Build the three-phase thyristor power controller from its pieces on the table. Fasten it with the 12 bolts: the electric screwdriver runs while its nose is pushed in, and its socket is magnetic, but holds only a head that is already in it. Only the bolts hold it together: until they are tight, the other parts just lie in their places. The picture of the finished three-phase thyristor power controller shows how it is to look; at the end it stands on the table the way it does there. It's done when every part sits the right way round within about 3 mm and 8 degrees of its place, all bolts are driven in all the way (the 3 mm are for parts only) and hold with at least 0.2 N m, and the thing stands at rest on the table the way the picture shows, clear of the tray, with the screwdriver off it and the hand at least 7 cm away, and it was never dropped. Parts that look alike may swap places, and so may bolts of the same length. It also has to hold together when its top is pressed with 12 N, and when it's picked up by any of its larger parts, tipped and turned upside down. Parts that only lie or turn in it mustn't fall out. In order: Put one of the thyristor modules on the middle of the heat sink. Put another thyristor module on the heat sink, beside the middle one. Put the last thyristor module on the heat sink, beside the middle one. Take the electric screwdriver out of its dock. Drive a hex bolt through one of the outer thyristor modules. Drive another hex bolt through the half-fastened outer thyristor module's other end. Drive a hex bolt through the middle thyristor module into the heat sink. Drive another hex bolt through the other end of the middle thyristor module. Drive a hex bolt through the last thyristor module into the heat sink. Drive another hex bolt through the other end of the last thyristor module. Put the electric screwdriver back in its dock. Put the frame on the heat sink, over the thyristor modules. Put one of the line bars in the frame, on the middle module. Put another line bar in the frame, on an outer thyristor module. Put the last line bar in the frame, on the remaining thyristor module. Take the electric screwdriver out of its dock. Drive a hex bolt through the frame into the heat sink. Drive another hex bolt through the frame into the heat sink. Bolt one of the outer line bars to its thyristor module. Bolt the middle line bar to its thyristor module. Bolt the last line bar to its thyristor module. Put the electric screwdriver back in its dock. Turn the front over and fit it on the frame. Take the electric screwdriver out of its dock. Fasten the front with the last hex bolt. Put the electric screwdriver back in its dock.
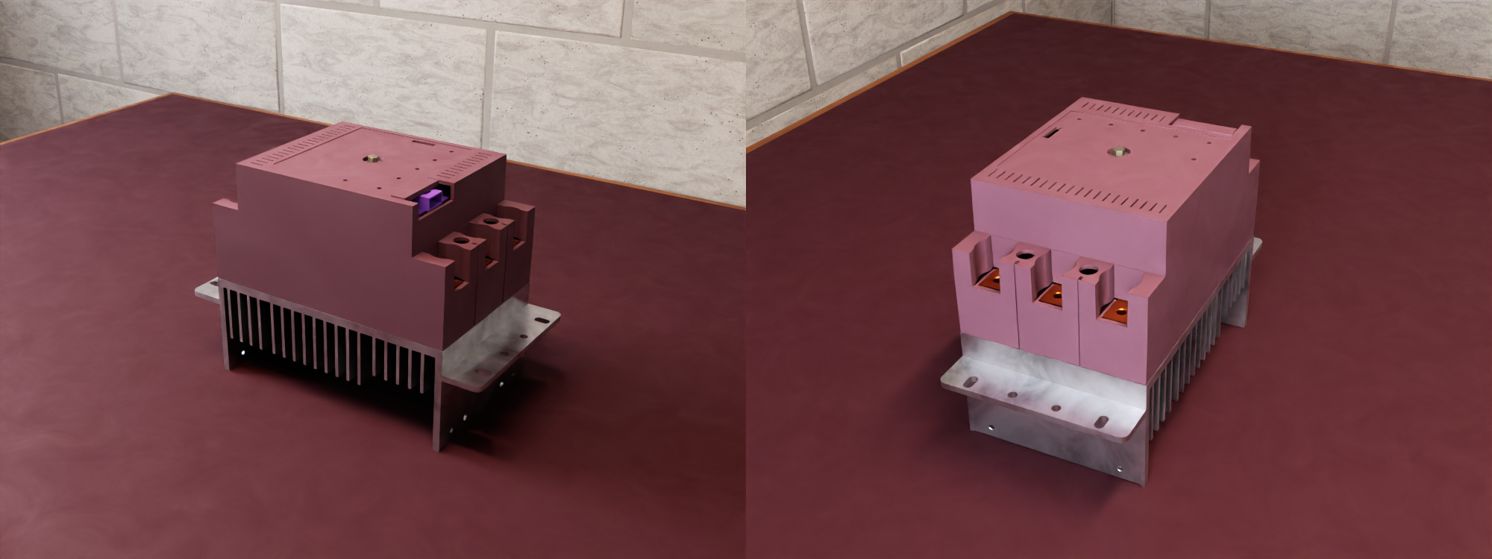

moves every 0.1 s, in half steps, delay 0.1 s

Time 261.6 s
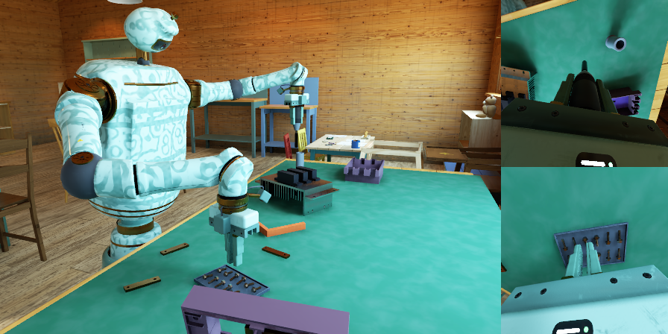C513 R487600439500600499574500432009e416544426 L551548656501600500579499562037e481510669

L465490404498518501500
L466492401498518501500
L466496401499520503500
L469494402499520503500
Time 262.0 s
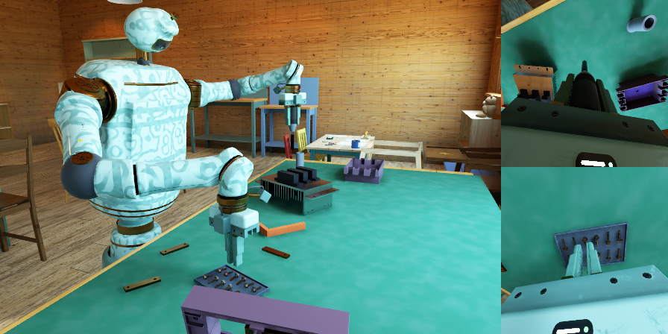C513 R487600439500600499574499432009e416544426 L543546635501600500587499550037e481510669

L471492402498518501500
L469490402498518501500e535496474
L469490402498518501500
L468492400498520501500
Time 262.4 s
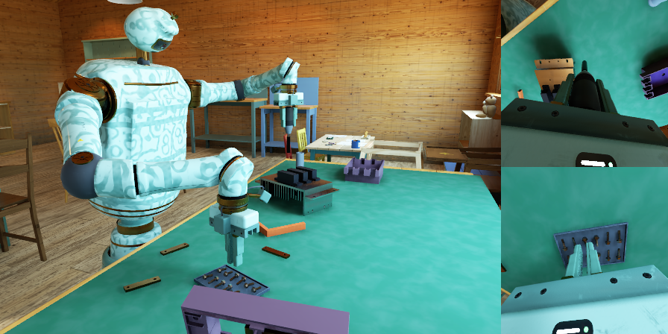C513 R487600439500600499574499432009e416543427 L537545614501600500593499537037e488510664

L470494400498520501500
L470490400498518501500
L466488401498518501500
L467488403500518500500
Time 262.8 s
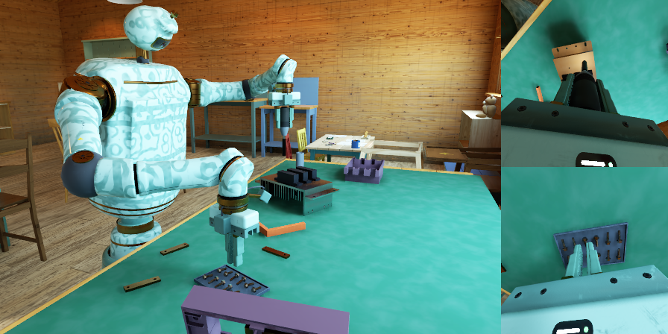C513 R487600439500600499574499432009e416543427 L530543592500600500597500523037e498510654

L467490403500518500500
L470490404498518501500
L470492404498520501500
L469492407498520501500
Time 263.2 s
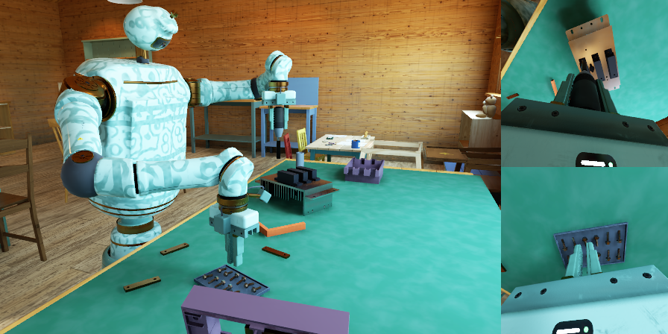C513 R487600439500600499574499432009e416543427 L523542571500600500600500510037e509508638

L467492408498518501500
L467490408500518500500
L468490405500518500500
L468492405498518501500e516500406
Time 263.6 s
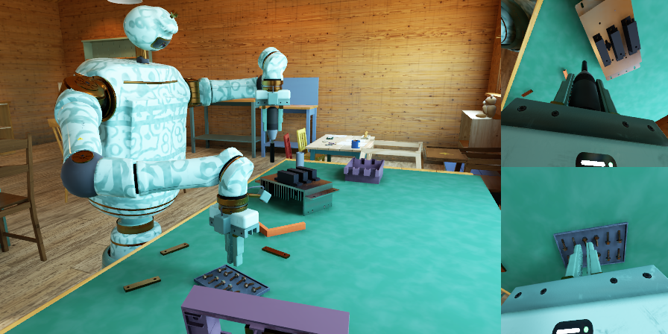C513 R487600439500600499574499432009e416543427 L516540550500600500600500495037e516505619

L467492408498518501500
R500498500 L470490409497518499500
L471486406497518499500
L470488404498518501500e489500403
